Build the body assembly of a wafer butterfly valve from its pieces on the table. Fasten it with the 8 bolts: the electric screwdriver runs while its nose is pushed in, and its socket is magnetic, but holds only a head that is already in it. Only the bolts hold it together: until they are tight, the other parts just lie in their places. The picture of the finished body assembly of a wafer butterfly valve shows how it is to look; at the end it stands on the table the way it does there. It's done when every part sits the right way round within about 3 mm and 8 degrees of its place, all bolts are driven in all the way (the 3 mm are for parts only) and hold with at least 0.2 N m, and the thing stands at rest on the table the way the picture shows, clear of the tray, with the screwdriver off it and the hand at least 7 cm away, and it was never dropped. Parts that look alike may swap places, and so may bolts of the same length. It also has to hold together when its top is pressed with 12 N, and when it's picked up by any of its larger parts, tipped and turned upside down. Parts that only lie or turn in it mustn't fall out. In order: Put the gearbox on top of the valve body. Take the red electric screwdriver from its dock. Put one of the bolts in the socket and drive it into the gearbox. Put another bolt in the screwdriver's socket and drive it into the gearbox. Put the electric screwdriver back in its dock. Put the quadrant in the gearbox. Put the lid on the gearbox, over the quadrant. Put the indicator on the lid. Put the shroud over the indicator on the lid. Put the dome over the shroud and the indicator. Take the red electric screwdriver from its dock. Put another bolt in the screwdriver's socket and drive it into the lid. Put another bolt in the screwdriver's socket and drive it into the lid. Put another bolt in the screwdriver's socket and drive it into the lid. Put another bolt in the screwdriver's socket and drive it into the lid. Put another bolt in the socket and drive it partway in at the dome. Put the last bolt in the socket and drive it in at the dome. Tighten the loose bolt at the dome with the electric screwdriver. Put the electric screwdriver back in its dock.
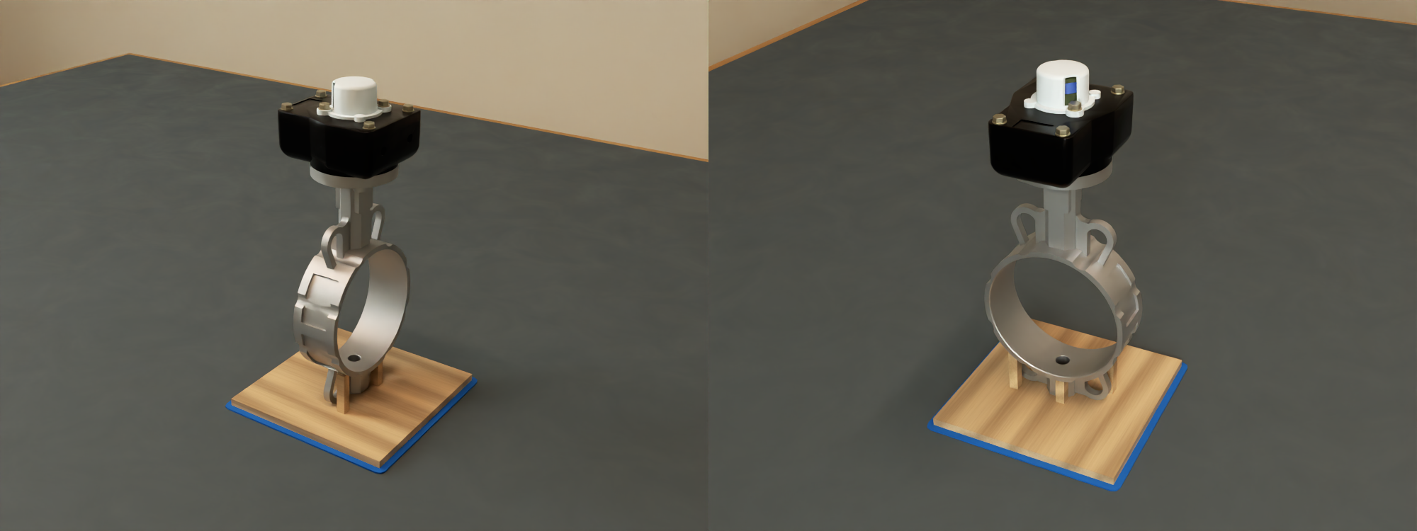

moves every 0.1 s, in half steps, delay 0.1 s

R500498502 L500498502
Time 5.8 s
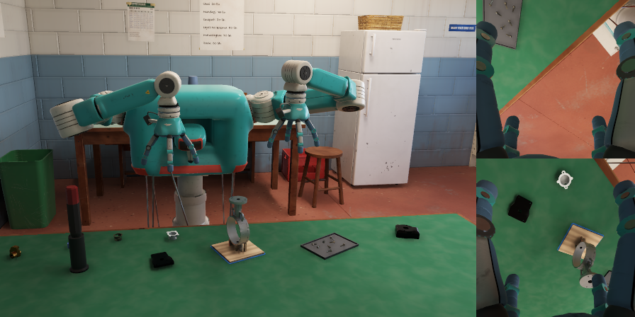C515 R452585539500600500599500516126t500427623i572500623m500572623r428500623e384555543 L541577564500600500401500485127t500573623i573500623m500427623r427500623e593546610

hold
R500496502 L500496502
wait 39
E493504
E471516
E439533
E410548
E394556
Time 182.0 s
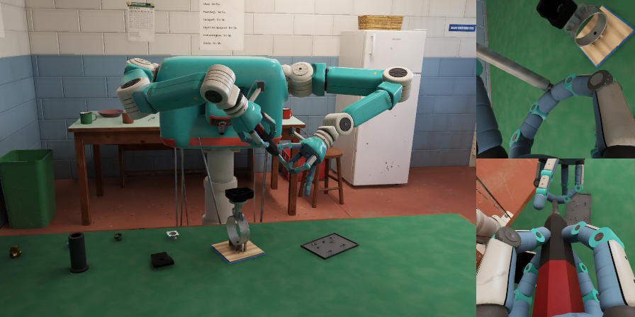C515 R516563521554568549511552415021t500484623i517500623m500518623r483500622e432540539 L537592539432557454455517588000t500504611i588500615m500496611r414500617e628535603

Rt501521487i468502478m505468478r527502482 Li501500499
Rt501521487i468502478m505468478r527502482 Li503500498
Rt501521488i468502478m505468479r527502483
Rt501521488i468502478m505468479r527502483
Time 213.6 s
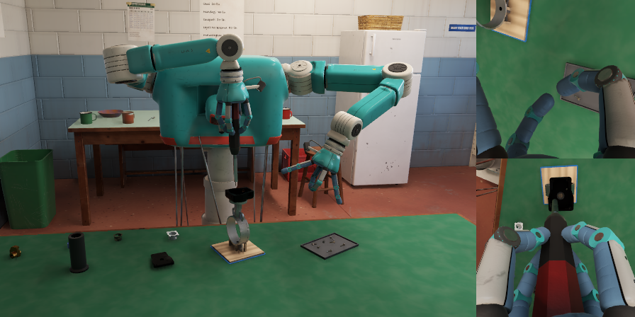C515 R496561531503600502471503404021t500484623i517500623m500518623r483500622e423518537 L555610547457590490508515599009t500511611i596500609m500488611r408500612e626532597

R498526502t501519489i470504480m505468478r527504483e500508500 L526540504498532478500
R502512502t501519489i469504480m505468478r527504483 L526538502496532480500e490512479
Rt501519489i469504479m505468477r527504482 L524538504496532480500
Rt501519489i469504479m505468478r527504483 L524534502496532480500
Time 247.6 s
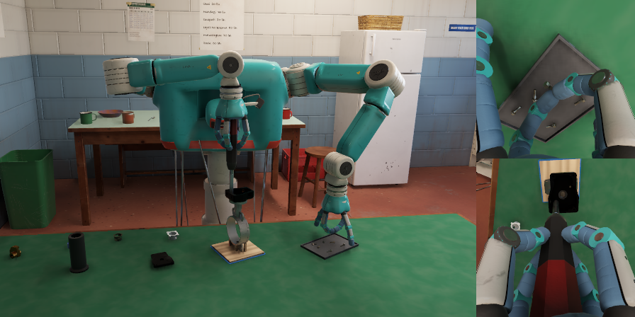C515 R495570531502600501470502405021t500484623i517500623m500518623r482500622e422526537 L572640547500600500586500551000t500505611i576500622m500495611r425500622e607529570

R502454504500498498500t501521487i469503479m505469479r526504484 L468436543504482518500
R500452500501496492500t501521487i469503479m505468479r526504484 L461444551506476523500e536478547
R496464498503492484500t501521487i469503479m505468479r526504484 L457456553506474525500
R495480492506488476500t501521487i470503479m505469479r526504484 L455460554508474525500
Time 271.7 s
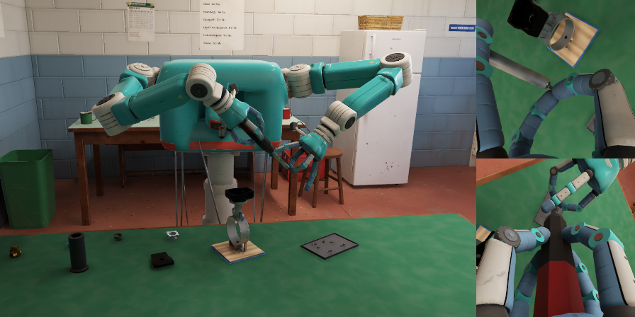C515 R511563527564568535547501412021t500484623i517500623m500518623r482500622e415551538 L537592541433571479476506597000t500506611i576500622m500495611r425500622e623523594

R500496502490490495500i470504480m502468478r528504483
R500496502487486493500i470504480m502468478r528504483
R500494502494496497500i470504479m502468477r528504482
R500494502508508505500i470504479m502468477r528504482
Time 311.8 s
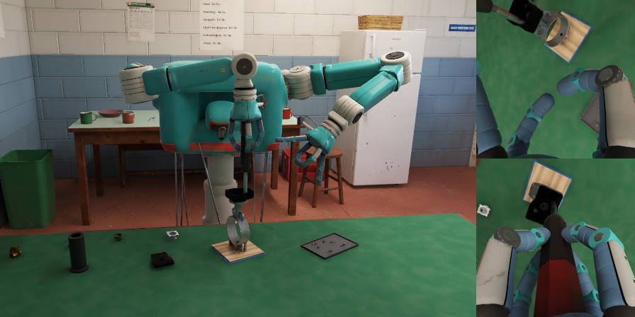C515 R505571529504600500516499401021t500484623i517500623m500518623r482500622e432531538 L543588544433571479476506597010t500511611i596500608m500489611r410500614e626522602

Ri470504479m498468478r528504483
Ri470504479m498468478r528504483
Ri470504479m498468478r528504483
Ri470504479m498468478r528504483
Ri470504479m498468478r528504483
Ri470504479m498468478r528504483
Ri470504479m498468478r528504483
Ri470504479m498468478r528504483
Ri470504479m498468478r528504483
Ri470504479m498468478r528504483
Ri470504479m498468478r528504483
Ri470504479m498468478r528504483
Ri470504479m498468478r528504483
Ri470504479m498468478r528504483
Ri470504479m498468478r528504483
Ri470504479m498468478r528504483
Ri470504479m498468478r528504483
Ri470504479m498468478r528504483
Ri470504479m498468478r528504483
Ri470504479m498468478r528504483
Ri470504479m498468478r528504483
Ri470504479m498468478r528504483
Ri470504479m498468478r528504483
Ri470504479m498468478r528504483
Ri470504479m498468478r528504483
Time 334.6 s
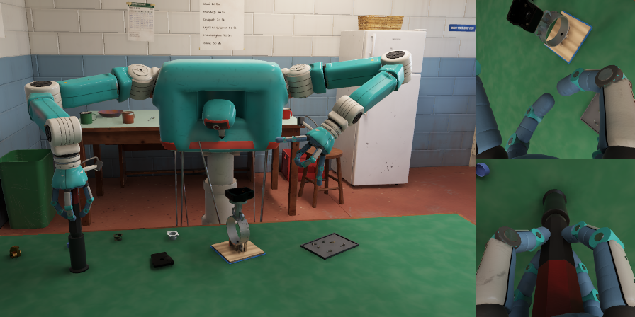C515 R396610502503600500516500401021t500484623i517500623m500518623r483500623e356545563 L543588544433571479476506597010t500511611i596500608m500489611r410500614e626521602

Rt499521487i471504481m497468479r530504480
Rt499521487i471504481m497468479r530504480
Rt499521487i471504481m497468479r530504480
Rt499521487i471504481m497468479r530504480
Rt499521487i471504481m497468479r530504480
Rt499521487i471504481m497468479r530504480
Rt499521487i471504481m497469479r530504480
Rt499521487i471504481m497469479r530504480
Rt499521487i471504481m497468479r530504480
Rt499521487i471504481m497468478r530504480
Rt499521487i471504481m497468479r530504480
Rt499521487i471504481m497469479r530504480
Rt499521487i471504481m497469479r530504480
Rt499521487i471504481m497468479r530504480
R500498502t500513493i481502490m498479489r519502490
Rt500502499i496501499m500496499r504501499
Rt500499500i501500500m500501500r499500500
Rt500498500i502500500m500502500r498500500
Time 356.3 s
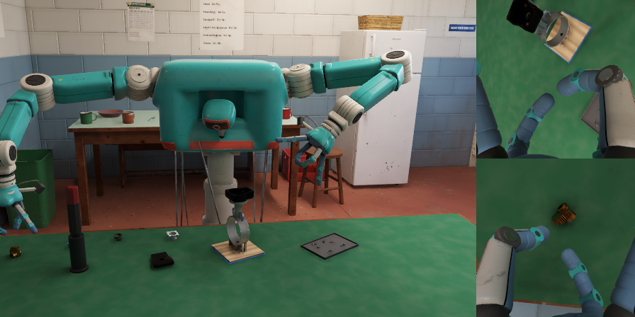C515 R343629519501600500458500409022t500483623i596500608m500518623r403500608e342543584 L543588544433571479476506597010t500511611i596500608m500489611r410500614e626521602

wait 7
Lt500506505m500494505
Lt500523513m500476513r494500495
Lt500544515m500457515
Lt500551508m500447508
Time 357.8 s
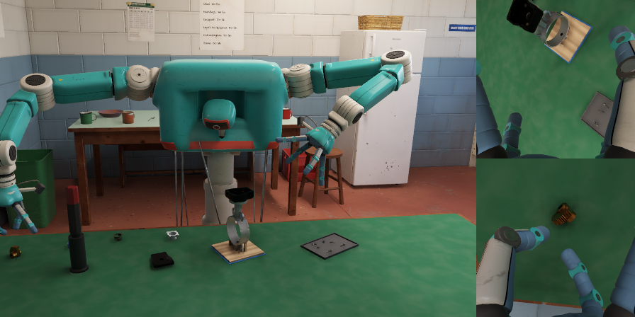C515 R343629519501600500458500409022t500483623i596500608m500518623r403500608e342543584 L543588544433571479476506597127t500570624i596500608m500430624r405500610e626521602

Lr498500498
R498500500
R498514500500498500500
R498532500502496500500
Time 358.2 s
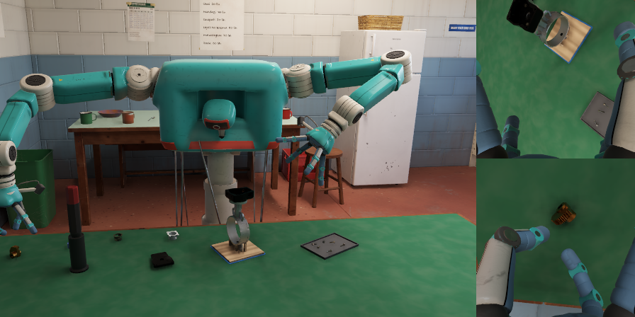C515 R343629519501600500458500409022t500483623i596500608m500518623r403500608e342543584 L543588544433571479476506597127t500573623i596500608m500427623r406500610e626521602

R498542498e509524484
R500542498500496500500
R502534498
R500528500
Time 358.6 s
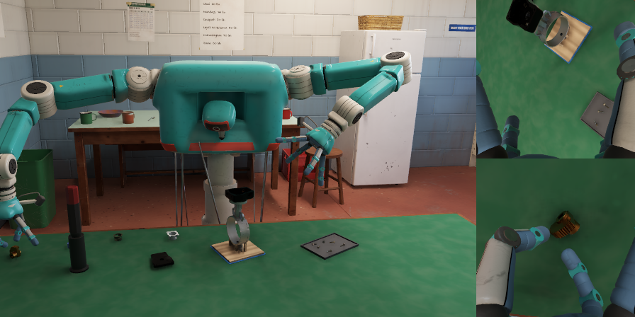C515 R343639518501600501461501408022t500483623i596500608m500518623r403500608e344548581 L543588544433571479476506597127t500573623i596500608m500427623r406500610e626522602

R498526500
R500524500
R500512500
hold
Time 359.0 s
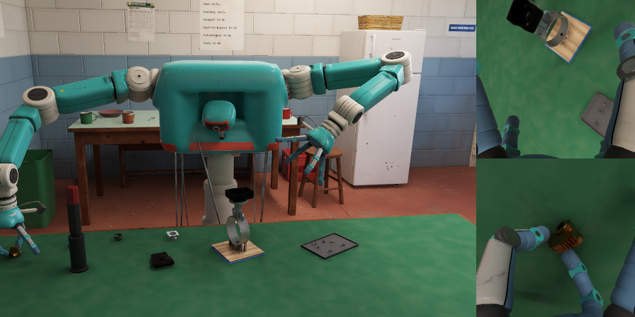C515 R343645518501600501461501408022t500483623i596500608m500518623r403500608e346553580 L543588544433571479476506597127t500573623i596500608m500427623r406500610e626522602

hold
hold
hold
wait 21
R501496504
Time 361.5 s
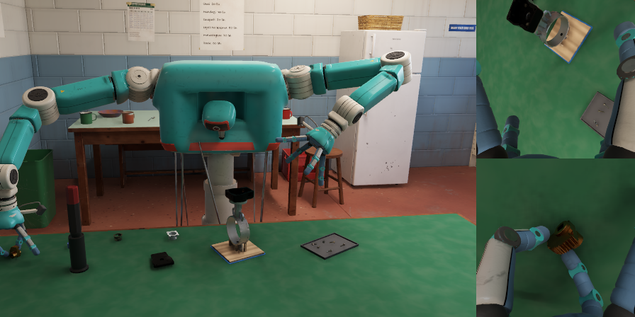C515 R343644518501600501461501408022t500483623i596500608m500518623r403500608e346553580 L543588544433571479476506597127t500573623i596500608m500427623r406500610e626522602

R499494504t500505500m500496500
Rm500495500
R500496502t500506500m500495500
Rt500506500m500495500
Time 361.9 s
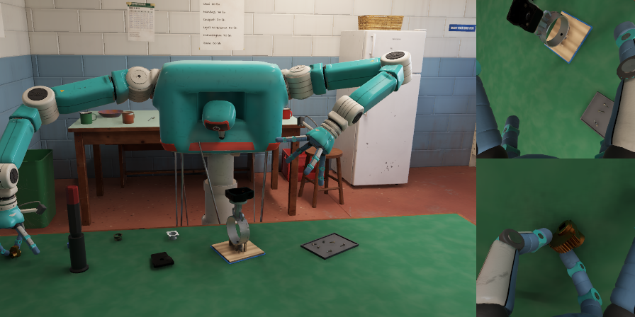C515 R343644518501600501461501408015t500487623i596500608m500515623r403500608e345552580 L543588544433571479476506597127t500573623i596500608m500427623r406500610e626522602

Rm500495500
Rt500503498i499500501m500496498r501500501
Rt500504497i495500504m500493496r504500504
Rt500504497r505500504
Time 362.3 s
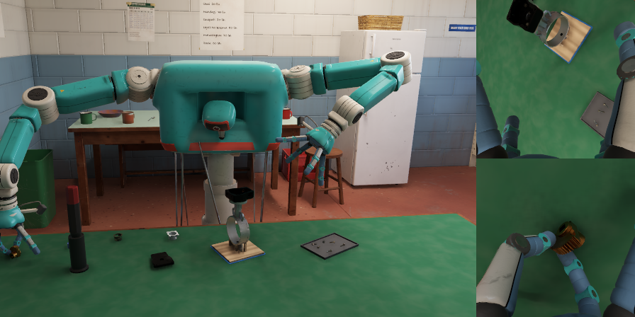C515 R343644519501600501461501408006t500491623i595500609m500510623r404500609e345552580 L543588544433571479476506597127t500573623i596500608m500427623r406500610e626522602

Rt500505498i495500504m500493497r505500504
Ri495500504m500494498r505500504
Ri495500504r505500504
Ri494500504r505500504
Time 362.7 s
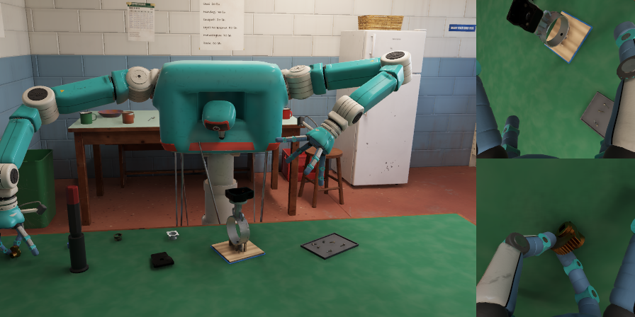C515 R343644519501600501461501408006t500491623i590500613m500510623r409500613e345552580 L543588544433571479476506597127t500573623i596500608m500427623r406500610e626522602

Ri495500504
Ri496500503r502500501
Ri497500502r500500499
Ri501500499r500500499
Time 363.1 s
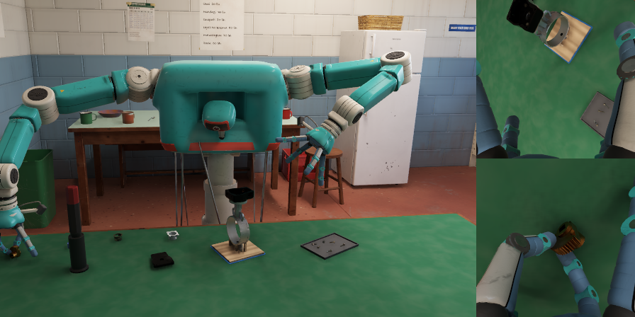C515 R343644519501600501461501408005t500491623i585500618m500510623r414500616e345552580 L543588544433571479476506597127t500573623i596500608m500427623r406500610e626522602

Ri502500499m500493497r502500501
Ri500500499r503500502
Ri499500500
Ri500500499
Ri498500501
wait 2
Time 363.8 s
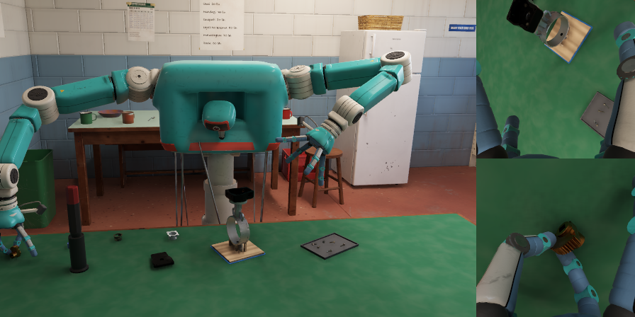C515 R343644519501600501461501408005t500491623i584500617m500510623r417500618e345552580 L543588544433571479476506597127t500573623i596500608m500427623r406500610e626522602

Ri499500501
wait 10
Rm500493496
hold
hold
hold
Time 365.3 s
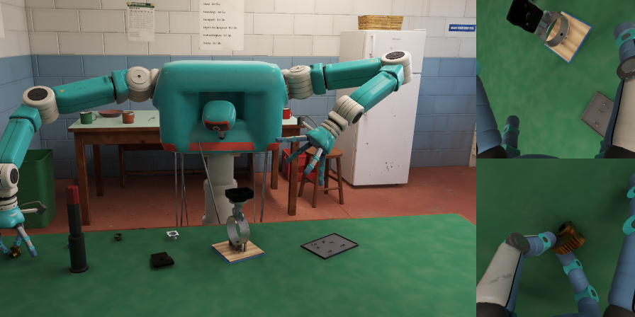C515 R343644519501600501461501408005t500491623i583500618m500510623r417500618e345552580 L543588544433571479476506597127t500573623i596500608m500427623r406500610e626522602

Rm500494497
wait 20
R502494500
R507488495
R513482492
R515480491
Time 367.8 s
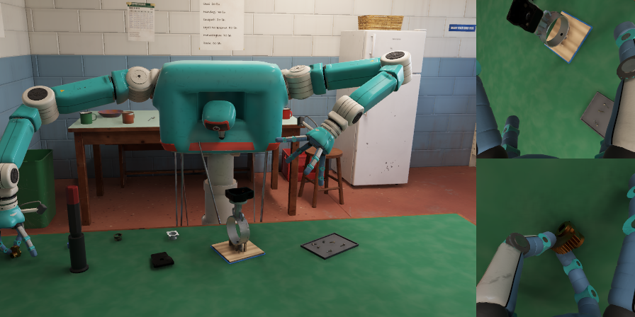C515 R343644518501600501461501408005t500491623i583500618m500510623r417500618e345552580 L543588544433571479476506597127t500573623i596500608m500427623r406500610e626522602

R513478494
R513476494
R511476492
R508474497
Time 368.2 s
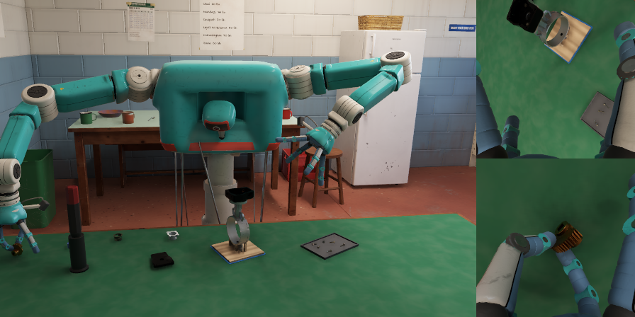C515 R347639516501600501461501408005t500491623i583500618m500510623r417500618e346550579 L543588544433571479476506597127t500573623i596500608m500427623r406500610e626522602

R504476499
R500484502
R500492502
hold
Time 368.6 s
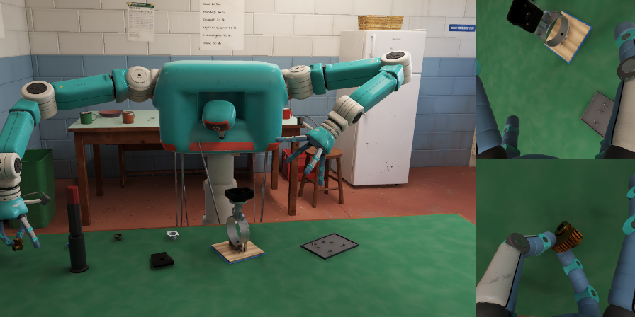C515 R347636516501600501461501408005t500491623i583500618m500510623r417500618e345548580 L543588544433571479476506597127t500573623i596500608m500427623r406500610e626522602

hold
hold
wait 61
Lt500499500m500501500r498500498
R505486503502502498500 Lt500490500m500509500
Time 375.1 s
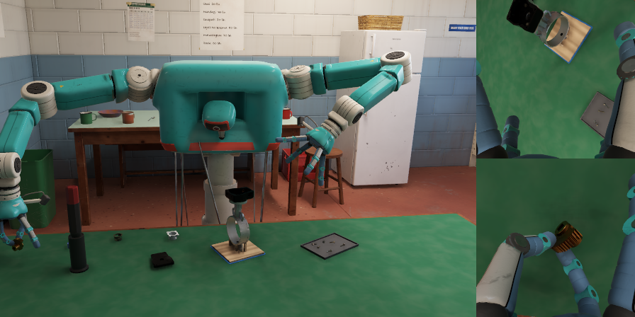C515 R347636516501600501461501408005t500491623i583500618m500510623r417500618e345548580 L543588544433571479476506597127t500573623i596500608m500427623r406500610e626522602

R513470506505506495500 Lt500488500m500512500
R522464510510512490500 Lt500489500
R529470517515518483500 Lt500492499m500510499
R536478520521520478500 L488498500506494497500t500494500m500510500
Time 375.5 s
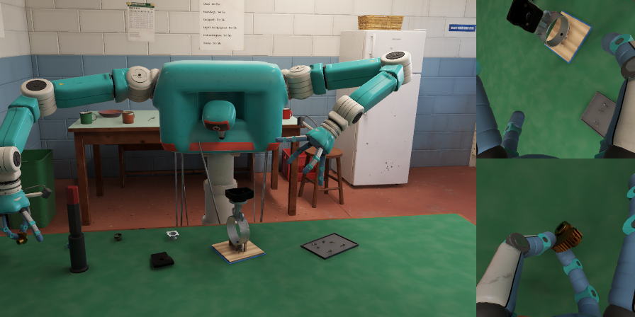C515 R352630518509599508454511412005t500491623i583500618m500510623r417500618e345546580 L543588544433571479476506597106t500559623i596500608m500440624r406500611e626522602

R536482520521522478500 L467496500515484495500t500495500m500511500
R538482518521522478500 L451496499521476492500t500494500m500511500
R542482521521522478500 L445496498523472492500t500494500m500511500
R547480522520522476500 L445496498525472492500t500493500m500511500
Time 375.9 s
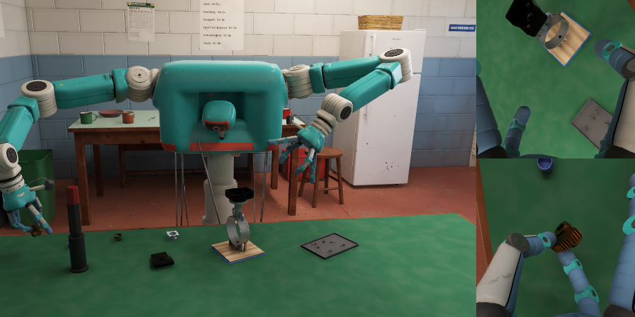C515 R359627522524595518445529422005t500491623i583500618m500510623r417500618e345547579 L535588544439576479464497593089t500553623i596500608m500451623r406500611e623520596

R547480526520522476500 L447496497527472491500t500493500m500512500
R549482526520522478500 L446496495527472491500t500492500m500512500
R553482525521522478500 L444496494525472492500t500492500m500512500e446482436
R559484524522522478500e500502502 L444496496525472492500t500491500m500506500
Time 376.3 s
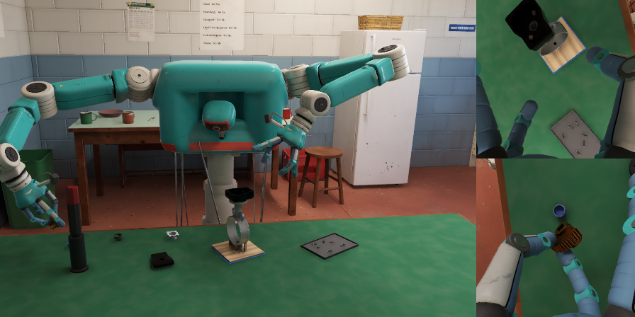C515 R370624527543586527439549438005t500491623i583500618m500510623r417500618e345548579 L524588543448584483445483582068t500545623i596500608m500464624r406500611e614517581

R565484525522522478500 L447496497525472492500t500488500m500506500
R579484521519520478500 L448496495525472494500t500488500
R591490522519520478500 L448498493525472494500t500498499m500506498
R595488520517520479500 L448494493525472492500t500496499i498500502m500511497r499500499
